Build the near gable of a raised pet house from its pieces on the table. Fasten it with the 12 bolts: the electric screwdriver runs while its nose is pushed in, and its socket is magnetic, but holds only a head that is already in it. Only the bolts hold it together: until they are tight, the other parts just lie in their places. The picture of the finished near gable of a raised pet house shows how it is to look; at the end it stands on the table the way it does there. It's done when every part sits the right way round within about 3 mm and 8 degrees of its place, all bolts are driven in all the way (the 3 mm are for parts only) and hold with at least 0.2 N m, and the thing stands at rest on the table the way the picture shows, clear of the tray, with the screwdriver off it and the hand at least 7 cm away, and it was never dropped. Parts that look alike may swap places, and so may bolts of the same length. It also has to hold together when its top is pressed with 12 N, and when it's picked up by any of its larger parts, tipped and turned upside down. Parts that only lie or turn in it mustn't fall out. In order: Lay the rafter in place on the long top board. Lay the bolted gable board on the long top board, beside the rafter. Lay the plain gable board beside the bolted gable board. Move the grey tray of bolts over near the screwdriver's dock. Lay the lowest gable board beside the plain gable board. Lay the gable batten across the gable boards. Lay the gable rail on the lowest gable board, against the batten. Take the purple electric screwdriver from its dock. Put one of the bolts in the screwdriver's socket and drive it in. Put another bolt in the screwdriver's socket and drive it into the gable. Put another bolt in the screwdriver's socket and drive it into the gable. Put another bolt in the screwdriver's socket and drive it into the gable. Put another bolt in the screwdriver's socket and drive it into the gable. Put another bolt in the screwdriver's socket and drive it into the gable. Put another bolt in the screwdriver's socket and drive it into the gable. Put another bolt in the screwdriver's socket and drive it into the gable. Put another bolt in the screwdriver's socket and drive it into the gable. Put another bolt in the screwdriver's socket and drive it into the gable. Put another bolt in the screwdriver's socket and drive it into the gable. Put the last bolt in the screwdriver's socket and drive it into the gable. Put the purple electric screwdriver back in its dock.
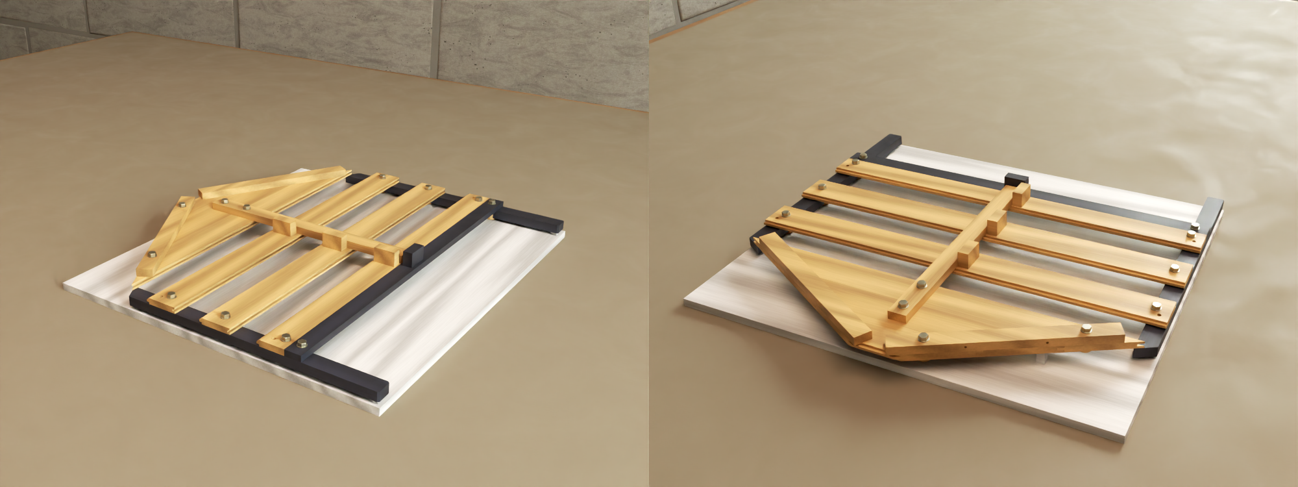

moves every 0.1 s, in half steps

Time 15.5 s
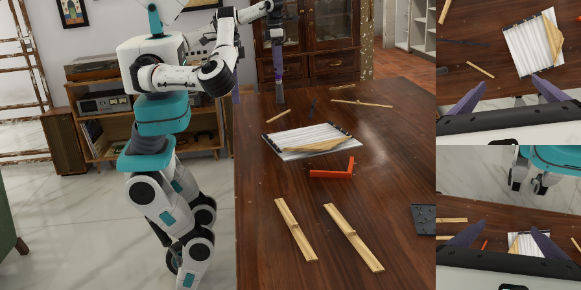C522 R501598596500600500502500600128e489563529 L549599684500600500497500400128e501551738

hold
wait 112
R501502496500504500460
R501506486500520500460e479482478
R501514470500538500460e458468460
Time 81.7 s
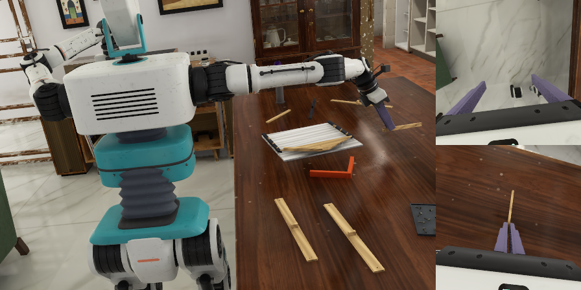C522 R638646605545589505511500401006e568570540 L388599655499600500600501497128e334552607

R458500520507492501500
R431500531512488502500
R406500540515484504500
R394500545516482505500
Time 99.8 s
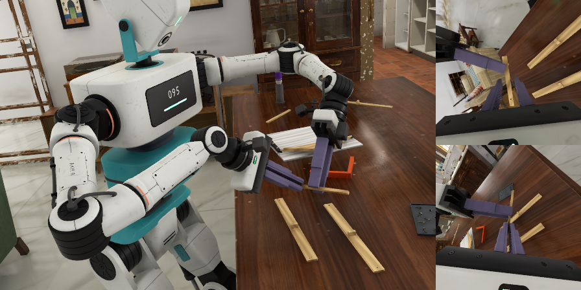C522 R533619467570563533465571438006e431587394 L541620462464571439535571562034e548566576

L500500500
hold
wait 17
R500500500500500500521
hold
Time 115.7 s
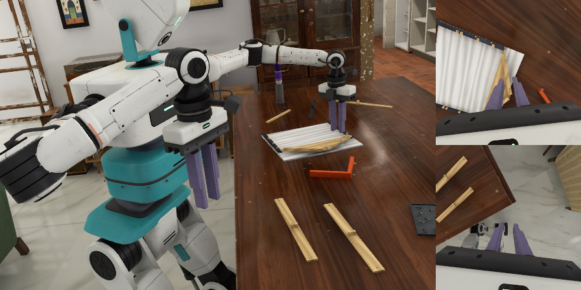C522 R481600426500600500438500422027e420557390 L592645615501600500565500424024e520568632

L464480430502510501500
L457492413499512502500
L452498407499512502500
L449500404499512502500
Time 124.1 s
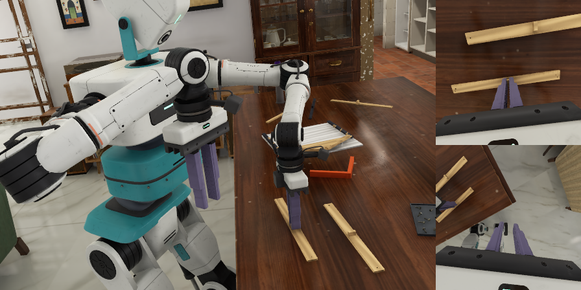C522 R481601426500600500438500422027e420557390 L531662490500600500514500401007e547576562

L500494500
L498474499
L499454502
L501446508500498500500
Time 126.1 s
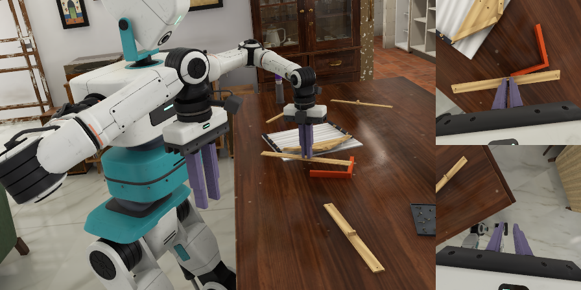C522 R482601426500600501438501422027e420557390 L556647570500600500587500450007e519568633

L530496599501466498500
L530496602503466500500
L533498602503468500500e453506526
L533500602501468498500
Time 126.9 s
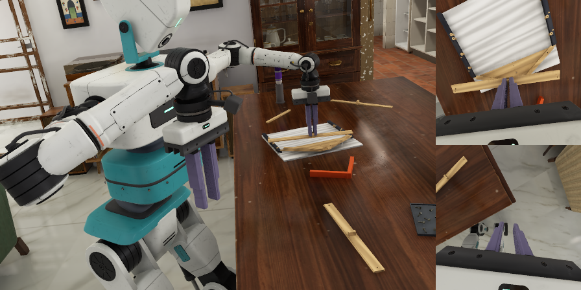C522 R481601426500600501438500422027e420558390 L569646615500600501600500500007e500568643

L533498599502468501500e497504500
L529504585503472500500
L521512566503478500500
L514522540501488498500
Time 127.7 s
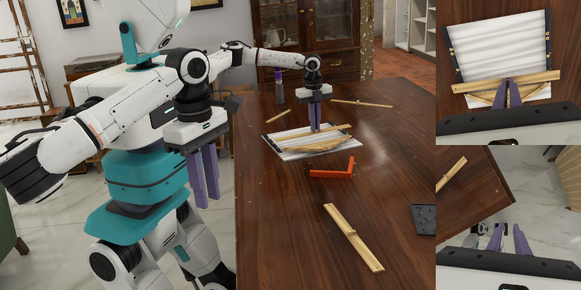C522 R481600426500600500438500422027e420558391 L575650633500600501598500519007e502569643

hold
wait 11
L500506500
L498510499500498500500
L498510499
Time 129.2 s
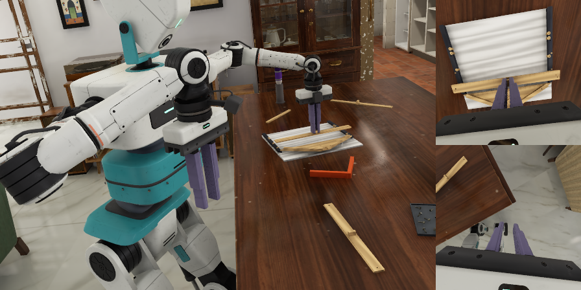C522 R482601426500600500438500422027e420558391 L575652633500600501598500520007e502569643

L498510499
L499510502
L499510502
L499510502
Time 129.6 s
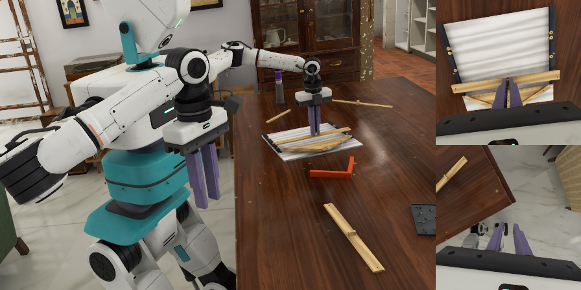C522 R481601426500600500438500422027e420558391 L575654633500600501598500520007e502569643

L500510500
L500510500
L500510500
L500508500
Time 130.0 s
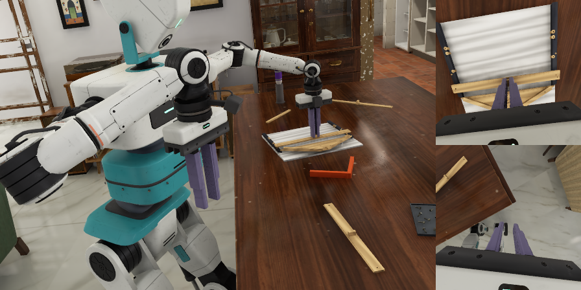C522 R481601426500600500438500422027e420558391 L575656633500600501598500520007e503569642

L498506499
L497504500
L499504502
L500506500
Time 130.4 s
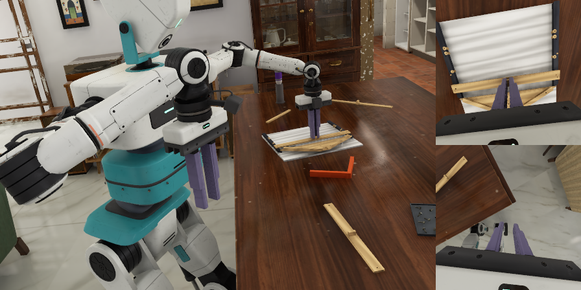C522 R481601426500600500438500422027e420558391 L575657633500600501598500520007e503569642

L501506498
L500504500
L500500500
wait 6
L502502501
L500504503
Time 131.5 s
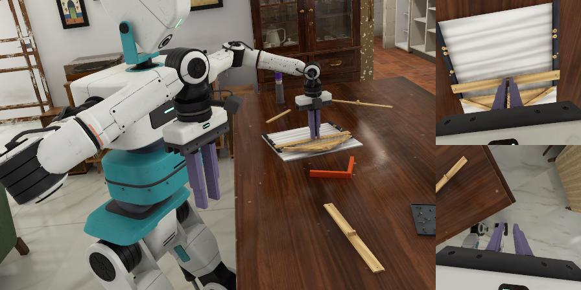C522 R481601426500600500438500422027e420558391 L575658633500600501598500520007e503569642

L499504502
L497502500
L496502499
L497502497
L498502496
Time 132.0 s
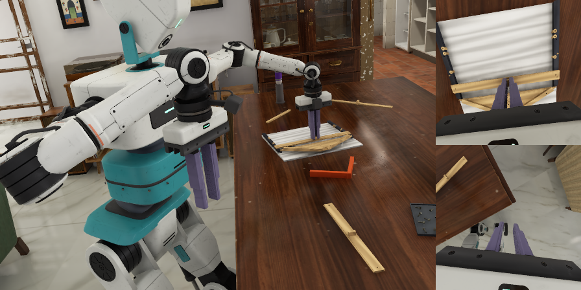C522 R482601426500600500438500422027e420558391 L575658633500600501598499520007e503569642

L501502496
L503502497
hold
L503502500
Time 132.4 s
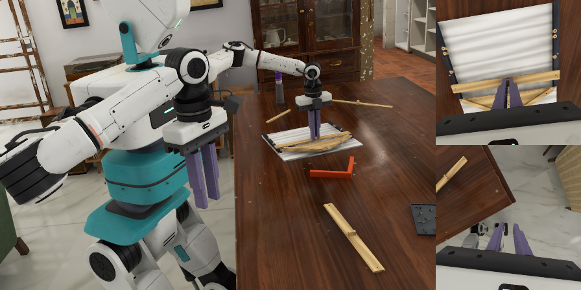C522 R481601426500600500438500422027e420558391 L575658633500600502598500520007e503569642

L502504501
hold
L499502502
L498502499
hold
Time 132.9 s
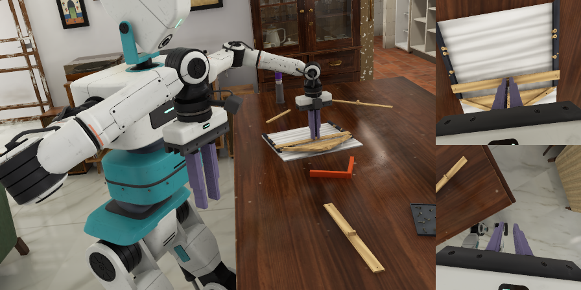C522 R481601426500600500438500422027e420558391 L575658633500600501598500520007e503569642

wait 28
L498502499500500500515
L498502499500500500513
hold
hold
L501502498
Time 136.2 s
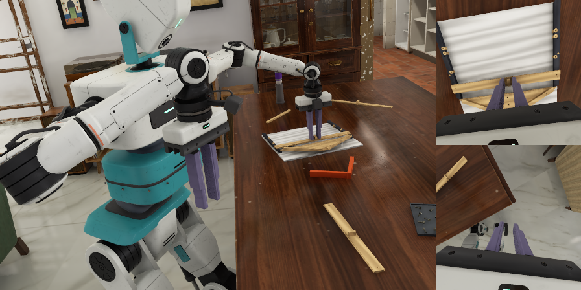C522 R481601426500600500438500422027e420558391 L575658633500600501598500520020e503569642

hold
L500498500
L500482500
L500462500
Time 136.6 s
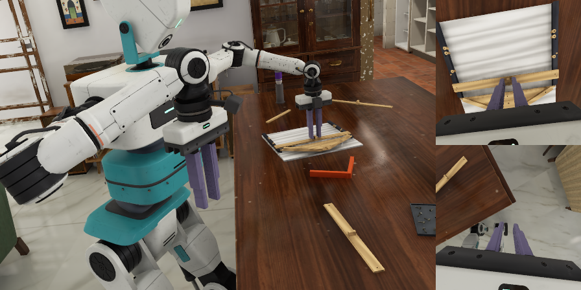C522 R482600426500600500438500422027e420558391 L575656633500600501598500520020e503569642

L500442497
L500434490500502500507
L496450463500512500500
L495472434500520500500
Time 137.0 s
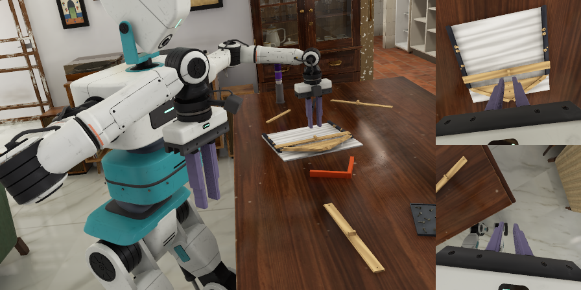C522 R481600426500600500438500422027e420558391 L574644627501600501599499514027e500568643

L495488411500526503500
L495496398500530503500
L495500395500532500500
L494500397500532500500
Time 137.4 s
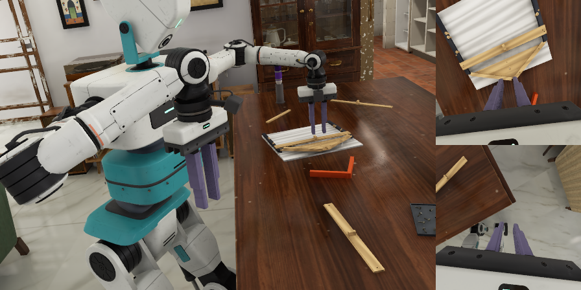C522 R481601426500600500438500422027e420558391 L573643606501600502600499491027e506568641

L491498397499532502500
L491496397499532502500
L494496397497532500500
L495500395497530500500
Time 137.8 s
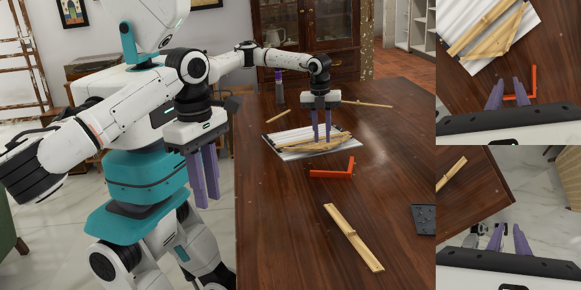C522 R481600426500600500438500422027e420558391 L572642583501600501595500467027e515569635

L496502394499530502500e558502454
L497500392499532502500
L493500394500532500500
L488502395500532500500e552502442
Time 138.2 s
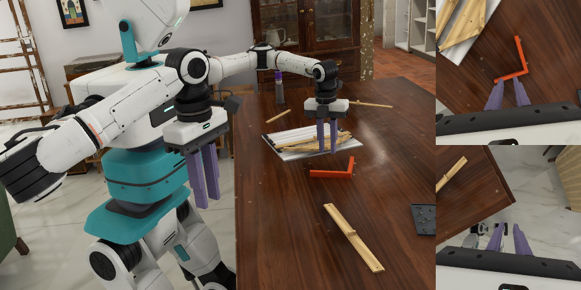C522 R482601426500600500438500422027e420557390 L570643559500600502584501446027e528571624

L489502396497532500500
L491500397497530500500
L491500397500530500500
L492500396500532500500e543498419
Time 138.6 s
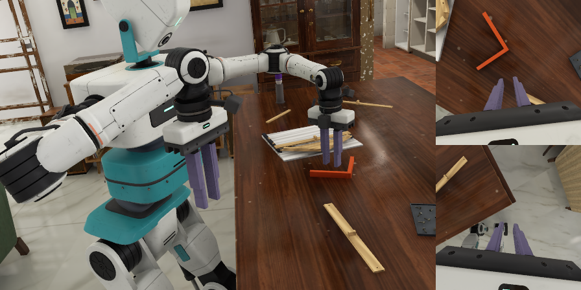C522 R481601426500600500438500422027e420557390 L568643536500600501569501427027e539571608

L492498396498532499500
L494496397498532499500
L494496397499532502500
L492498396499530502500
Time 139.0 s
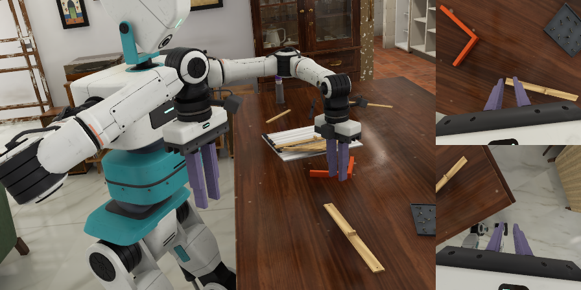C522 R481600426500600500438500422027e420558391 L567642513500600501549501413027e546571588

L493496394498530499500
L495496395498532499500
L494498397498532499500
L492502398498530499500
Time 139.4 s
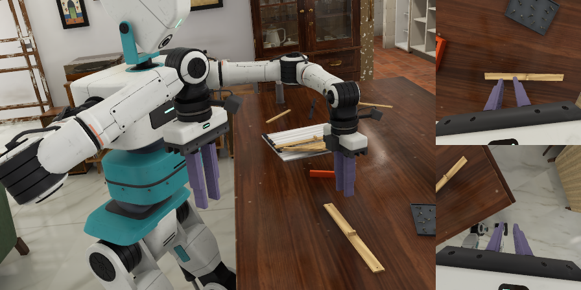C522 R482601426500600500438500422027e420558391 L565642490500600501527501404027e548572566

L492508411498526499500
L496514429498522499500
L500524459498512499500
L501530486498504499500
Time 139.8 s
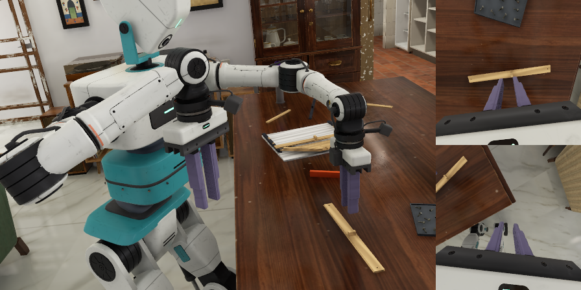C522 R481601426500600500438500422027e420558391 L564646478500600501514501401027e545573550

L504522498
L503506500
hold
hold
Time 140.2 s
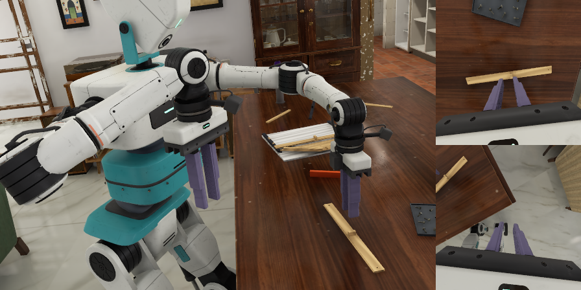C522 R481601426500600500438500422027e420558391 L565647477500600500514500401027e545575550

hold
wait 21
L498506499
L499522494
L500538490
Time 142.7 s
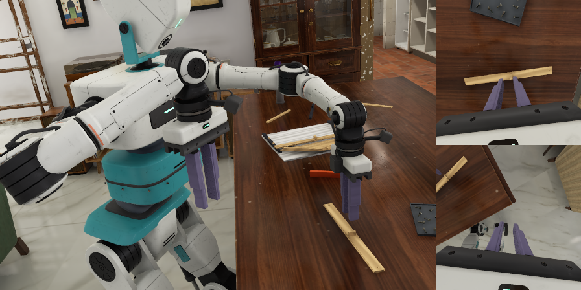C522 R481600426500600500438500422027e420558391 L565650477500600500514500401027e545576549

L500544487
L500542490
L499534494
L500526497
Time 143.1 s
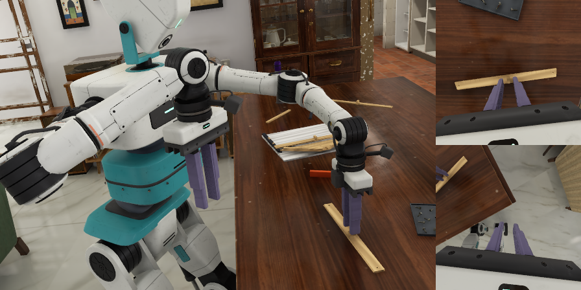C522 R481601426500600500438500422027e420558391 L564659475500600500514500401027e543580546

L501522498
L500518500
L500508500
hold
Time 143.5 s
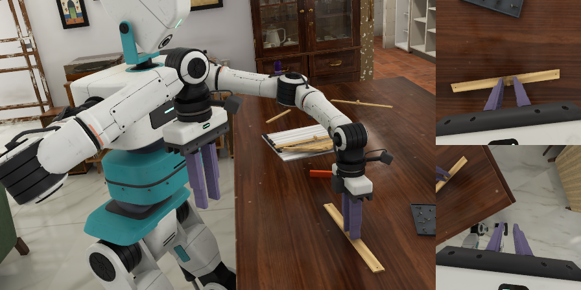C522 R481601426500600500438500422027e420558391 L564662475500600500514500401027e542582546

L500500500500500500473
hold
L500500500
hold
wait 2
